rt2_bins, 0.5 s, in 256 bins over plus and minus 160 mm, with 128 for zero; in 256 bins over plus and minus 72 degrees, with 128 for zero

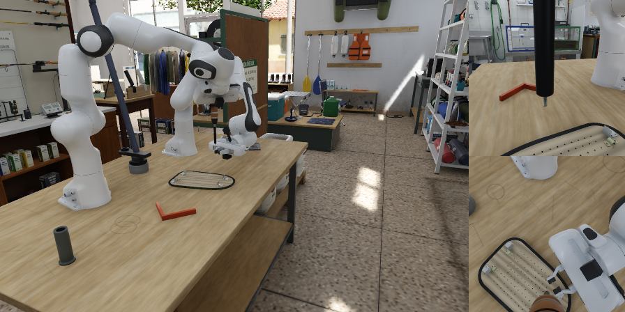R 441 50 362, -43 39 -81, 67 74 -1, 33. L 443 73 137, -22 -97 -4, -98 22 1, 15. Camera 1134 -1221 605, -40 86 -32, 91 42 -2

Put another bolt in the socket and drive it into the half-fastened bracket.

0 146 130 95 128 129 128 182 96 133 90 172 119 159 207
